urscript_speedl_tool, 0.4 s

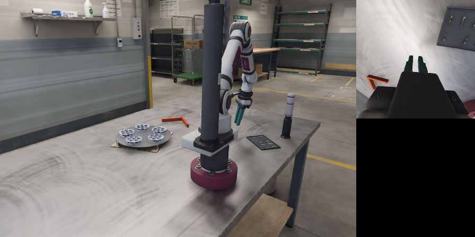R 300 441 1209, -13 98 18, 22 20 -95, 13. Camera 510, 0 33 94, 100 1 0

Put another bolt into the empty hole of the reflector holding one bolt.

speedl(in_tool([0.171, 0.121, 0.004, -0.15, 0.12, 0.01]), a=5)
rq_move(214)
